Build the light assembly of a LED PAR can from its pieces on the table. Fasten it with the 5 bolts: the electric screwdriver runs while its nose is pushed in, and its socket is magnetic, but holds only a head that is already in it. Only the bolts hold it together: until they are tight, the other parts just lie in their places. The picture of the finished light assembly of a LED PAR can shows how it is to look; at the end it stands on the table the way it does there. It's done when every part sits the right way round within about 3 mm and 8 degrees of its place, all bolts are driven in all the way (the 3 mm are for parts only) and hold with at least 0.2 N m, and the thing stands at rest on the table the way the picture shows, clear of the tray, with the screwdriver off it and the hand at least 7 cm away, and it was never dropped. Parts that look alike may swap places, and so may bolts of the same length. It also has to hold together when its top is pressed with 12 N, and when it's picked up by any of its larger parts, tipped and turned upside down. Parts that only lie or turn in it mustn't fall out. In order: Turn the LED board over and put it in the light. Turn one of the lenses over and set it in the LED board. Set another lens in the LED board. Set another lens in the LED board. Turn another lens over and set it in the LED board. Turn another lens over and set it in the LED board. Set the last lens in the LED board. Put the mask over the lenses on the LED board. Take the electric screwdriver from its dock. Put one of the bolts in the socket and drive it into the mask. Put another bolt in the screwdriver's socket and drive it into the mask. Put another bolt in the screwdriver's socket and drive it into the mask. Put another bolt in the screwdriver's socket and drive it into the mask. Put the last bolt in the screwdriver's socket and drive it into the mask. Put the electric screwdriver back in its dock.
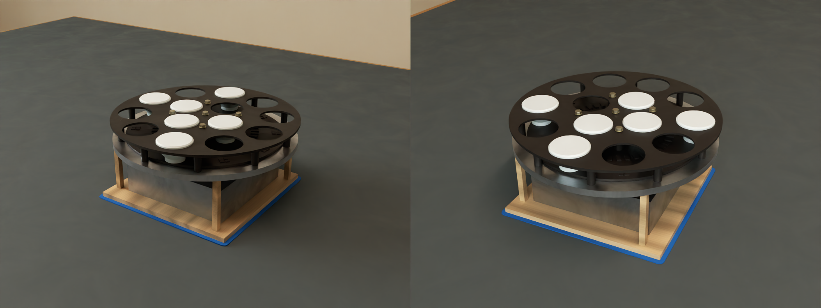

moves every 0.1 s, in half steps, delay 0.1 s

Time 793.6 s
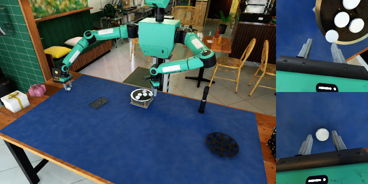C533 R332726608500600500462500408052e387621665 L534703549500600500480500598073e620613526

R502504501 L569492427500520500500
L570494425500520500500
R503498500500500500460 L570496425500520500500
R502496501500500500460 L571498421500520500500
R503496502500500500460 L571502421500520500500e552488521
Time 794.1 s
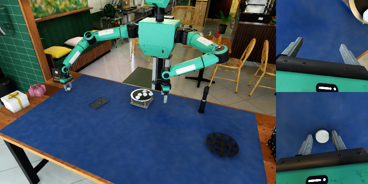C533 R332728607500600500462500408036e387622664 L552701529500600500499500600101e640610532

R503496502502500501490 L572504422498520499500
R503496502500500500490 L573504425498520499500
R503496500500500500490 L573502425500520500500
R502496501 L573502425499520502500
L571504424499520502500
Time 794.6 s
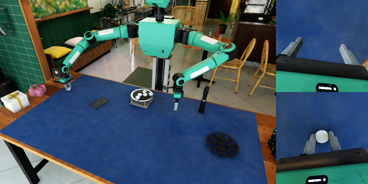C533 R332728608500600500462500408035e387621664 L571702508500600501517499599101e652609538

L572506422500520500500e515498510
L572506422498520499500
L573508425498520499500
L571510427500522500500
L569508427500522500500
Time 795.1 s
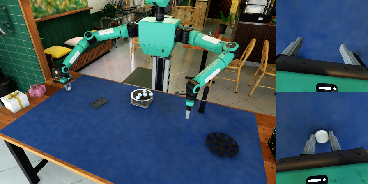C533 R332728608500600500462500408035e387621663 L590704488500600501535500594101e656609541

L570510428498520499500
L571512427498520499500
L570512428499520502500
L567514428499520502500
L569520430498520499500
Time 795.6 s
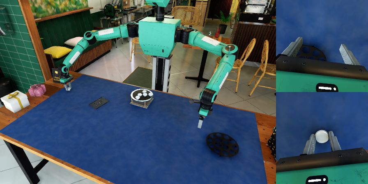C533 R332727608500600500462500408035e387621663 L608708468499600501552500585101e653614539

L565524432498520499500
L560530435498518499500
L547530448498516499500
L532524464498512499500
L518514481497508500500
